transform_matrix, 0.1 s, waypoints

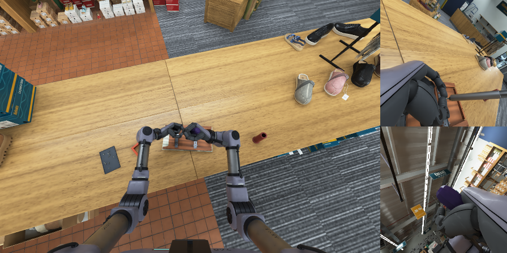R 383 34 1075, -53 83 20, 79 38 49, 0, tips 35 64 103, 21 39 66, 5 38 66, -11 33 62, -26 31 59. L 468 35 880, -31 -90 -30, -93 22 30, 0, tips 15 -41 108, 21 -51 109, 5 -43 67, -12 -41 59, -27 -39 54. Base. Head 0 69. Camera 216 0 1645, 36 0 -93, 0 -100 0
right matrix: -0.325 0.786 -0.526 0.383 -0.412 0.384 0.827 0.034 0.851 0.485 0.199 1.075; gripper: 0.000; thumb: 0.035 0.064 0.103; index: 0.021 0.039 0.066; middle: 0.005 0.038 0.066; ring: -0.011 0.033 0.062; little: -0.026 0.031 0.059
left matrix: 0.203 -0.928 -0.311 0.468 -0.375 0.220 -0.901 0.035 0.904 0.300 -0.303 0.880; gripper: 0.000; thumb: 0.015 -0.041 0.108; index: 0.021 -0.051 0.109; middle: 0.005 -0.043 0.067; ring: -0.012 -0.041 0.059; little: -0.027 -0.039 0.054
base: 0.000 0.000 0.000
head: 0.000 1.200

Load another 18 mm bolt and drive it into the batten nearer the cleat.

right matrix: -0.325 0.785 -0.527 0.383 -0.407 0.387 0.827 0.034 0.853 0.484 0.194 1.075; thumb: 0.035 0.065 0.102; index: 0.022 0.045 0.059; middle: 0.006 0.047 0.059; ring: -0.011 0.042 0.052; little: -0.028 0.041 0.048
left matrix: 0.177 -0.854 -0.490 0.467 -0.461 0.367 -0.808 0.036 0.869 0.369 -0.328 0.881; thumb: 0.016 -0.044 0.107; index: 0.021 -0.048 0.107; ring: -0.011 -0.041 0.059; little: -0.027 -0.037 0.055
head: 0.004 1.200
